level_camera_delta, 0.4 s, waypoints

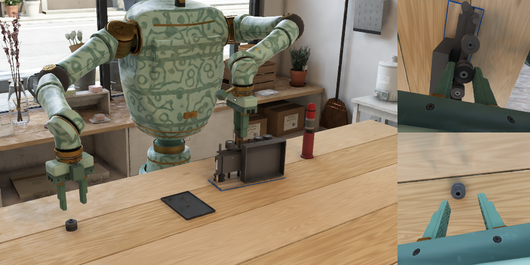R -318 605 1196, 1 100 1, 76 -1 65, 46. L 139 518 1524, 1 100 0, -44 0 90, 29. Base. Camera 680, 0 32 95, 100 -1 0

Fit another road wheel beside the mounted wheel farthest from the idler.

R492512493499500501500 L500500500500500500471
